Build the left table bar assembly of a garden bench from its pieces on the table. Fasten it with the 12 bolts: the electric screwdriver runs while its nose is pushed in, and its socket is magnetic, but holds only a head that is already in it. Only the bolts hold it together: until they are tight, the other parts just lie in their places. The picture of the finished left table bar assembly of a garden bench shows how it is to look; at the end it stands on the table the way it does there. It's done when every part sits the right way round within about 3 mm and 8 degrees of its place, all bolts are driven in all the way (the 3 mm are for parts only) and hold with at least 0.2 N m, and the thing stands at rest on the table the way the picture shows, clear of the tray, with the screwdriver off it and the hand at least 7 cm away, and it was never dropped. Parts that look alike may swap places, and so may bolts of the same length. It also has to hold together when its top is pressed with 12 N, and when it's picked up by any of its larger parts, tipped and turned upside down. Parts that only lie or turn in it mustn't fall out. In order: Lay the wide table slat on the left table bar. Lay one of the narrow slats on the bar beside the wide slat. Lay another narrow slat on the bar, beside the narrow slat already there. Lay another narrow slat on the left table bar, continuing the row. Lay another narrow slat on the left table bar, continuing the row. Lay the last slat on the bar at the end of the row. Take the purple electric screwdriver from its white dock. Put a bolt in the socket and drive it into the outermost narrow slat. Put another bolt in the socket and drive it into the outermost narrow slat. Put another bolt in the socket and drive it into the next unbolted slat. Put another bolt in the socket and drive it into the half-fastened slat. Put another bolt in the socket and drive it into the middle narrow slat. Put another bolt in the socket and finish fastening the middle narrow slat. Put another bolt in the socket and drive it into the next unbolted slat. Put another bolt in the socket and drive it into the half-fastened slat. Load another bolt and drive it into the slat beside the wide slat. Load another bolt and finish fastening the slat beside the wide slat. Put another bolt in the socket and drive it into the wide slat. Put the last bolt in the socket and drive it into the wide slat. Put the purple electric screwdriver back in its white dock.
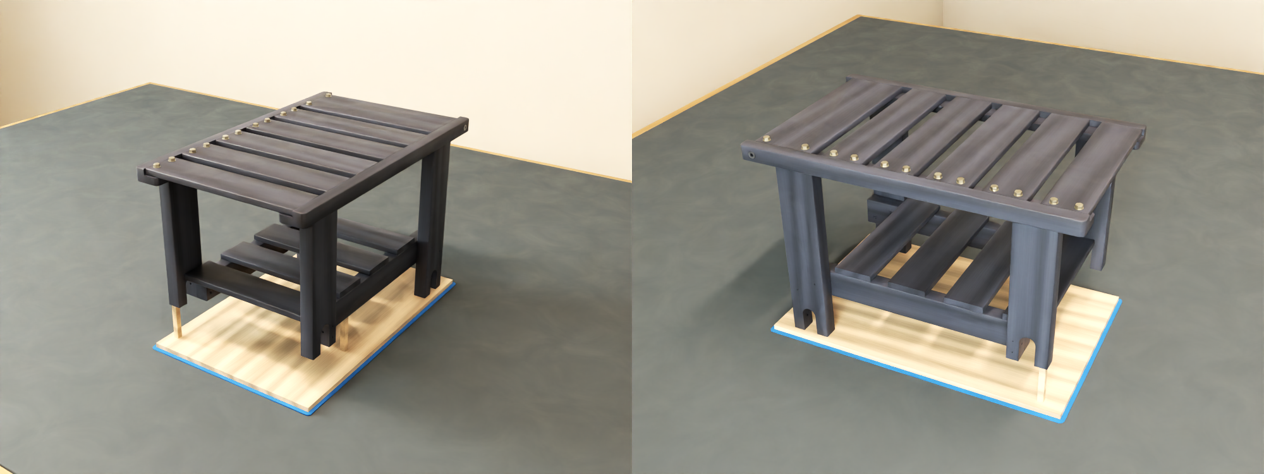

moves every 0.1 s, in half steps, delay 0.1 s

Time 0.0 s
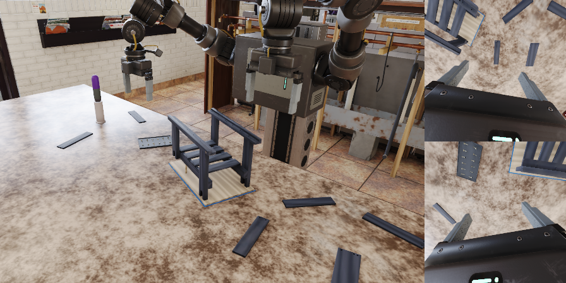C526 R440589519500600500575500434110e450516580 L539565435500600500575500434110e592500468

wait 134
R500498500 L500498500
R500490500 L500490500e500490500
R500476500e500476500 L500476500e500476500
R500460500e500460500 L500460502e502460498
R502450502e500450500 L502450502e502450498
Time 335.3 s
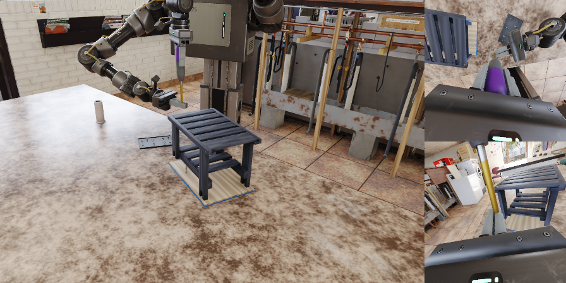C526 R480609553586509449449500414002e369578616 L474568554499600500459499591032e528478530

hold
hold
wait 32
L502500500
L500494500
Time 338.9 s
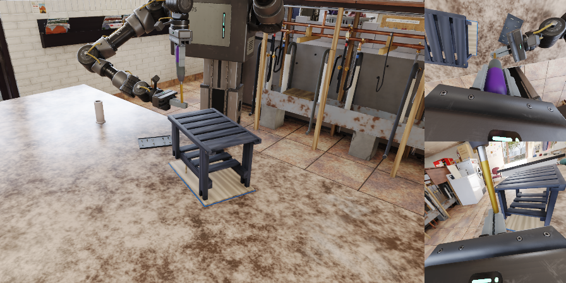C526 R480609553586509449449500414002e369578616 L474568554499600500459500591032e528478530

L502486500
L502482502
L506480502498500502500
L514482500498500504500
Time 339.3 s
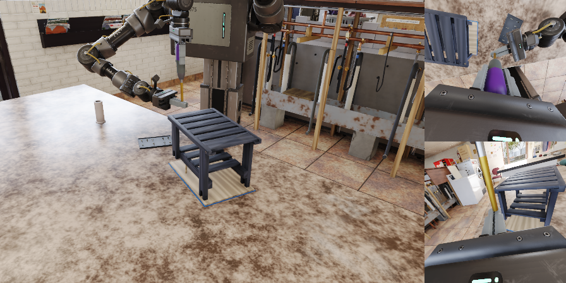C526 R480608553586508449449500414002e369578616 L474565554499600500459500591032e529476530

L522484498498500504500
L524490496e528488496
L522496496500500502500
L512500498
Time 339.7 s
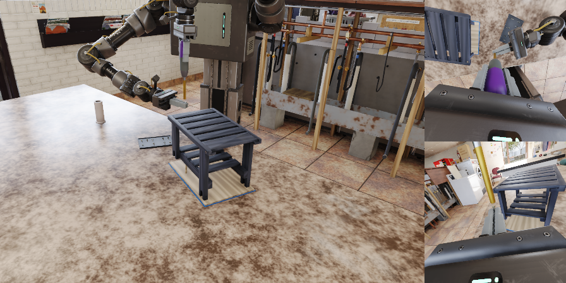C526 R480608553586509449449500414002e369578616 L478564553497600499459500591032e533474529

L506500502
L502500502
hold
L500500500
hold
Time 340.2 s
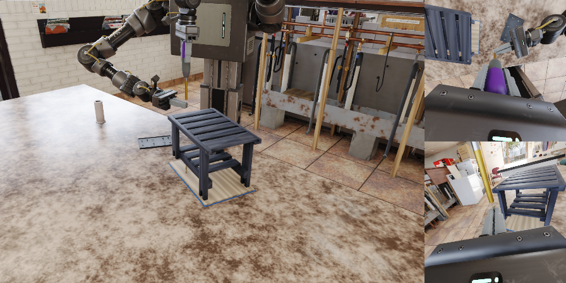C526 R480609553586509449449500414002e369578616 L479564553496600499459499591032e535474529

hold
hold
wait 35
L500502500
L500504498
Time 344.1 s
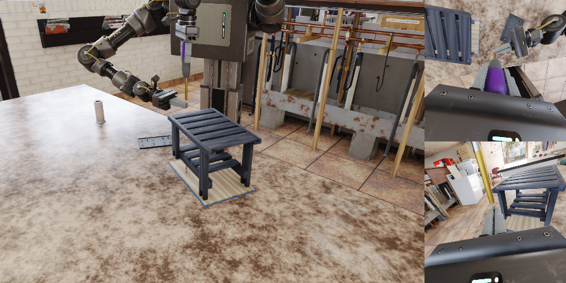C526 R480609553586509449449500414002e369578616 L479565553496600499459499591032e535475529

L500504498
L500502498
L500502500
L500502502
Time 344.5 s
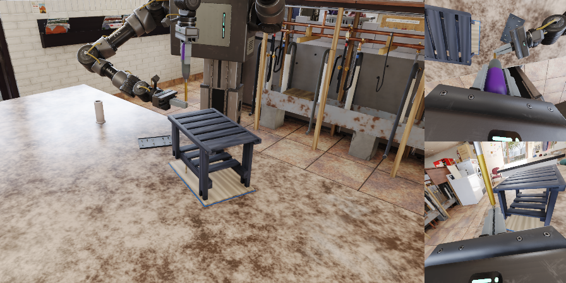C526 R480609553586509449449500414002e369578616 L479566553496600499459499591032e535475528

hold
L502500502
L502502500
L500504500
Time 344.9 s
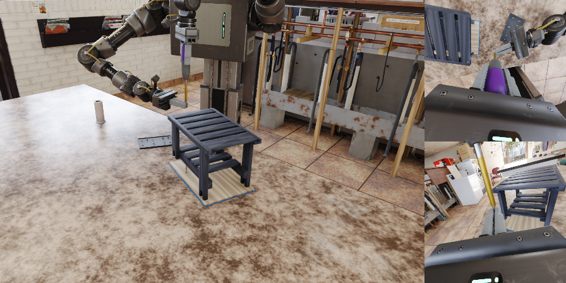C526 R480609553586509449449500414002e369578616 L479566553496600499459499591032e534476528

L500506500
L500506500498500500500
L500508500
L502508500
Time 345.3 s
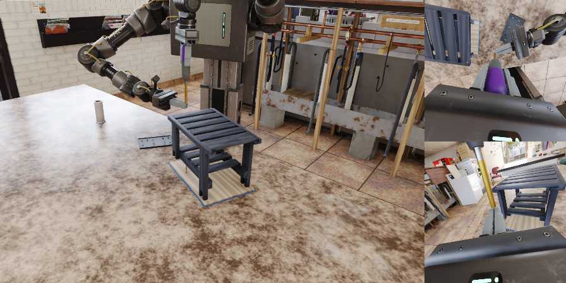C526 R480609553586509449449500414001e369578616 L479568553496600499459499591032e534477528

L502510498
L502508498
L500508500
L500504500
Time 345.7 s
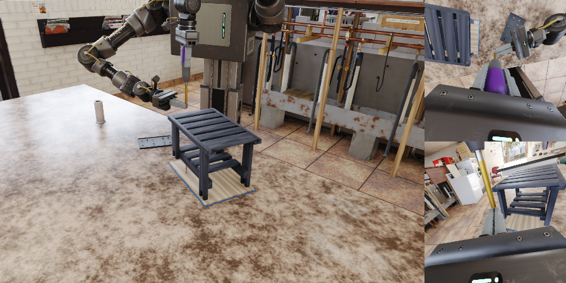C526 R480609553586510449449500414002e369578616 L479568553496600499459499591032e534477527

L500502500
L500498500
L502496500
L502494500
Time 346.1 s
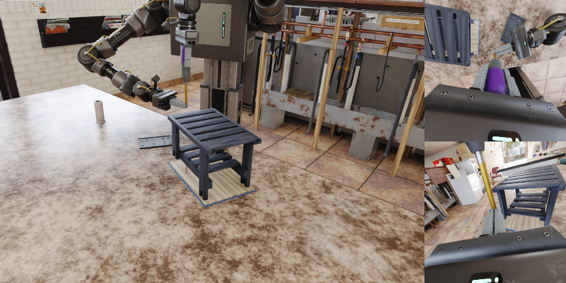C526 R480609553586509449449500414001e369578616 L479568553497600499459500591032e534477528

hold
hold
hold
hold
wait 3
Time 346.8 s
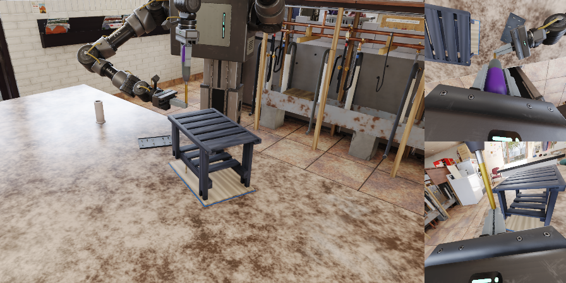C526 R480609553586509449449500414001e369578616 L479568553496600499459499591032e534477527

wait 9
L500498500
hold
hold
hold
hold
hold
hold
hold
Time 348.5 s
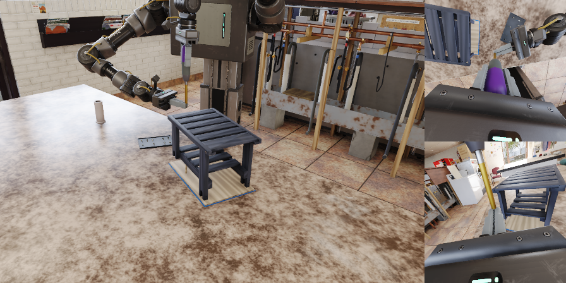C526 R480609553586509449449500414002e369578616 L479568553496600499459499591032e534477527

hold
L500498500498500500500
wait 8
R500500502500500500514
R500500502500500500512
hold
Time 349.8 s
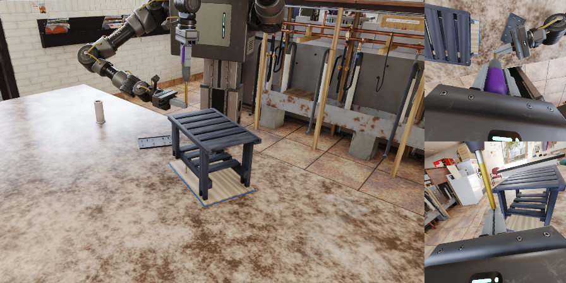C526 R480609554586509449449500414007e369578616 L479568553496600499459500591032e534477528

R500500500
R498500502502500500500 L500496500
R490498506506500500500 L502490500
R482502510518502498500 L502482500
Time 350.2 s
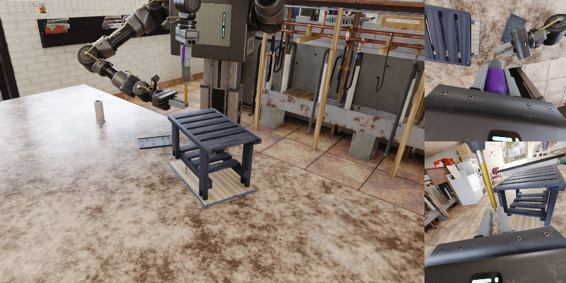C526 R480609554586509449449501414014e369578617 L479568553496600498459500591032e533477528

R480512514542506496500 L502474502
R482522516562510495496 L502470500
R488528514574514493500 L506470496
R492534510576518493500e492476482 L520472482
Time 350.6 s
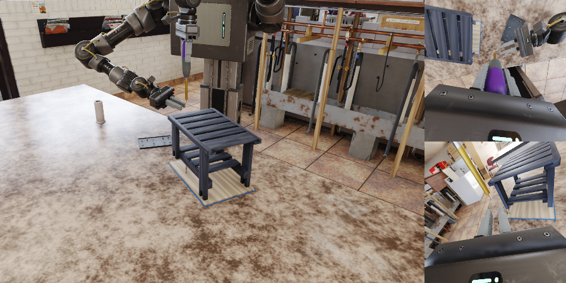C526 R476612557583524450445534424010e365573618 L479562553496600498459500591032e536473529

R498534506576522493500 L542474462
R500534504576526495500 L563476443e582488487
R504530504574530497500 L577480433
R502530504572534497500 L581486431
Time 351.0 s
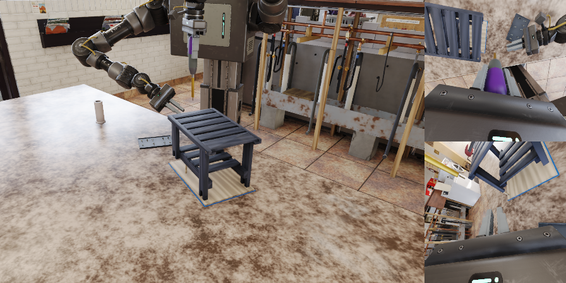C526 R475619558577545455437568461010e365569612 L490558543496600498459500591032e550471526

R502530506570538499500 L577498435
R500528506568542499500e521472438 L563508447
R500526504568546499500 L538518464
R498526502566548501500 L518520484
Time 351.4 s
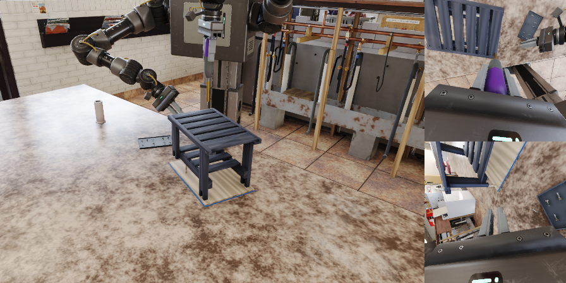C526 R475625559566564460436575514010e369565602 L502559532496600498459500591032e564475523

R498526504562550503500 L504512496
R496526504560552505500
R500526506558556505500
R500524504554560507500
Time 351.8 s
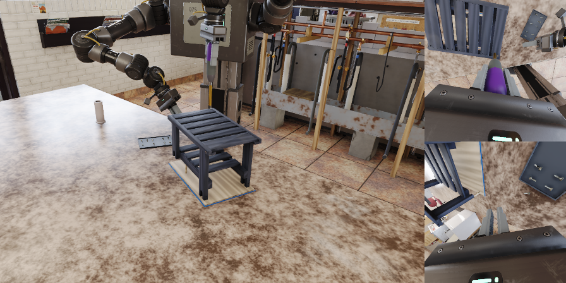C526 R475630560552579469449558563010e376559587 L503561531497600498459500591032e565476522

R500524504552562508500e569460421
R496524504550564510500
R496526506546566512500
R496526508542568514500
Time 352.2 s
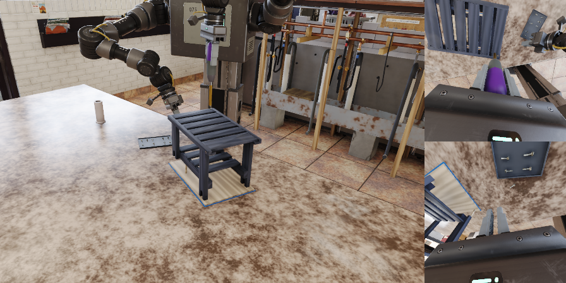C526 R474634560538590477476533591010e386553576 L503561531496600498459500591032e565476522

R498526508540570516500
R498526506536570518500e582484453
R498528506532572520500
R496530506528572522500
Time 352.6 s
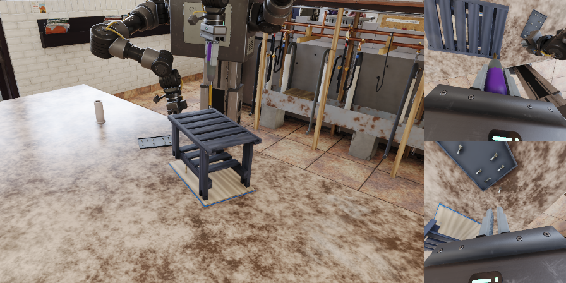C526 R474640561517598489526506596010e405550564 L503561531496600498459500591032e564476522

R494532506524570522500
R494530506520562520500
R496526504512542514500
R498518502506524510500
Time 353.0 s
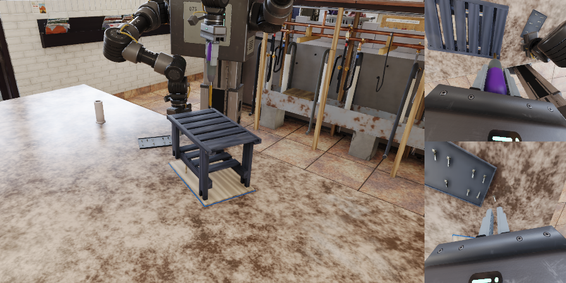C526 R473646562502600499562500578010e416553560 L503561531496600498459500591032e564476522

hold
hold
R500500502500500500500
hold
hold
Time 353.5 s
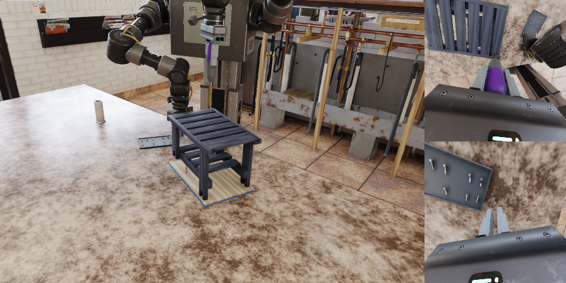C526 R472647562499600500566500575010e418554560 L503561531496600498459500591032e564476522

hold
hold
hold
hold
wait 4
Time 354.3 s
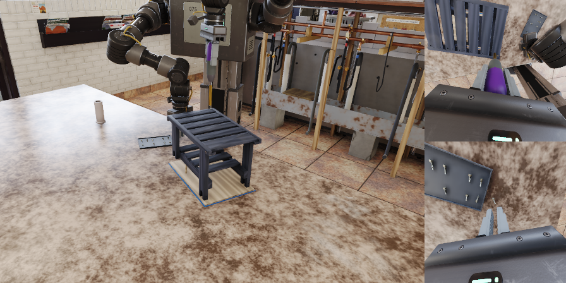C526 R472647562499600500566500575010e418554560 L503561531496600498459500591032e564476522

hold
hold
hold
hold
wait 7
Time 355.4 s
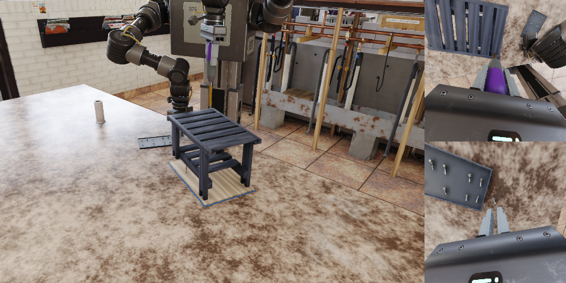C526 R472647562499600500566500575010e418554560 L503561531496600498459500591032e564476522

hold
hold
hold
hold
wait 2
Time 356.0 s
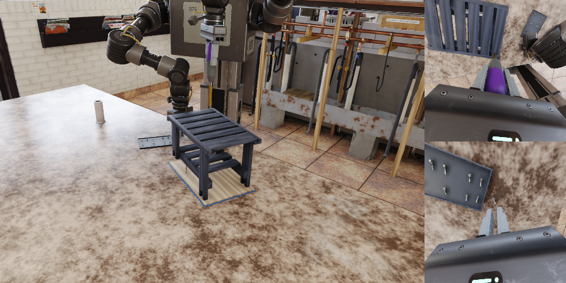C526 R472647562499600500566500575010e418554560 L503561531496600498459500591032e564476522

hold
hold
hold
hold
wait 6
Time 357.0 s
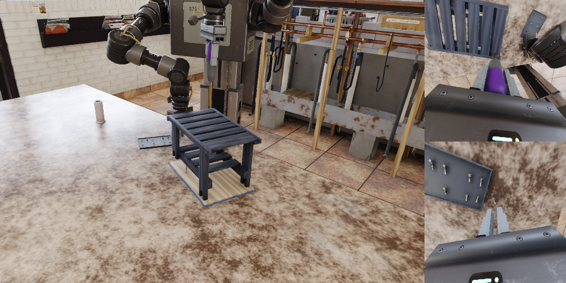C526 R472647562499600500566500575010e418554560 L503561531496600498459500591032e564476522

hold
hold
hold
hold
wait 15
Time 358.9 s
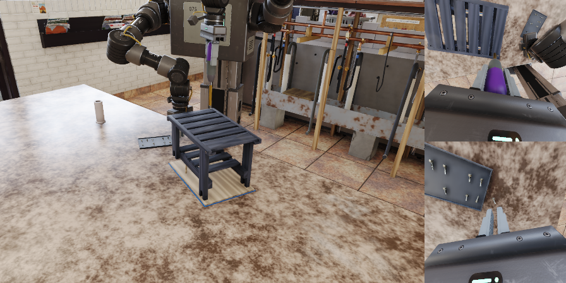C526 R472647562499600500566500575010e418554560 L503561531496600498459500591032e564476522

hold
hold
hold
hold
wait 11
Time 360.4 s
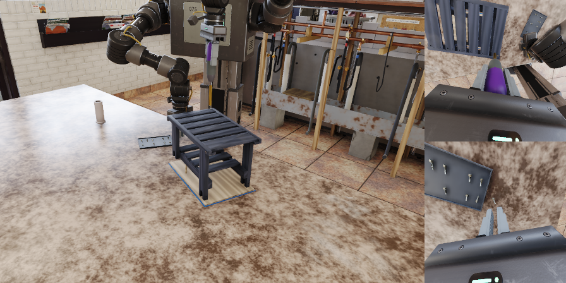C526 R472647562499600500566500575010e418554560 L503561531496600498459500591032e564476522

hold
hold
hold
hold
hold
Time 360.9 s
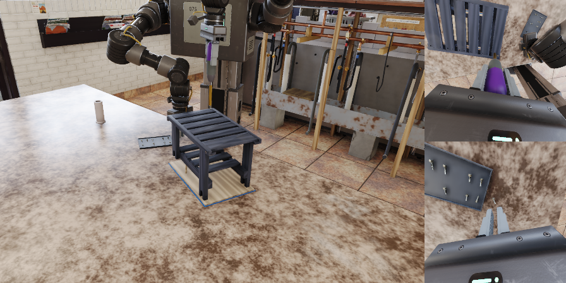C526 R472647562499600500566500575010e418554560 L503561531496600498459500591032e564476522

hold
hold
hold
hold
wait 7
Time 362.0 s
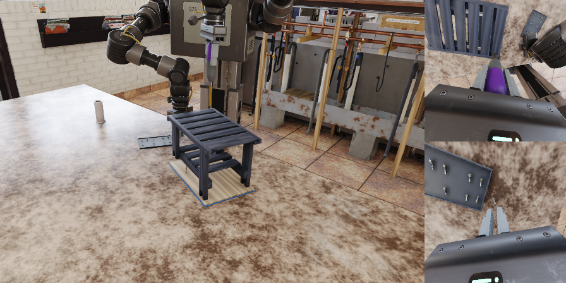C526 R472647562499600500566500575010e418554560 L503561531496600498459500591032e564476522

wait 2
L506498500
L512500498
L516502500
L514502500
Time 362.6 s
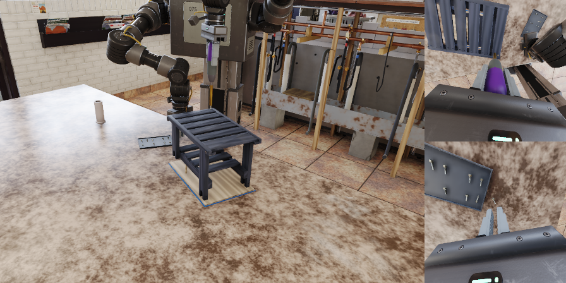C526 R472647562499600500566500575010e418554560 L504561531496600498459500591032e566476522

L508502502
L502502500
R500500500 L500502502
Le500498504
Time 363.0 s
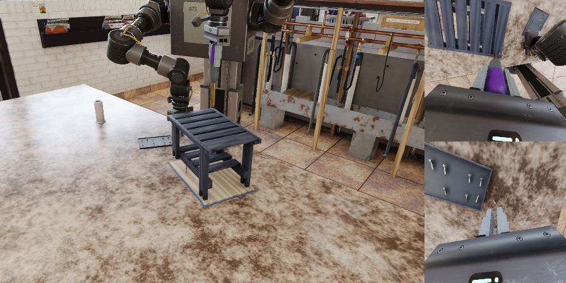C526 R472647562499600500566500575010e418554560 L506562531496600498459500591032e567477521

L500500502
L500500502
L500502502
hold
